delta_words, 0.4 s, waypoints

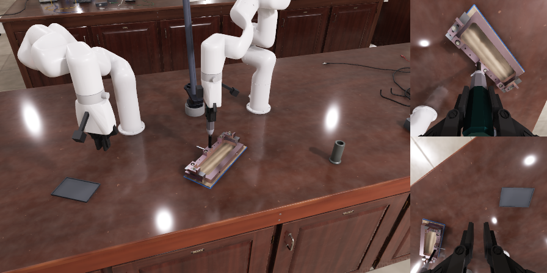R -318 569 777, 0 100 0, -97 0 24, 16. L 19 632 1046, -1 100 -1, 24 -1 -97, 29. Camera 839, 0 58 82, 100 0 0

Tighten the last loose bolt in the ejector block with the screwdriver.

R right 0 L right 2 down 7 away 2 tipaway 1 close 29
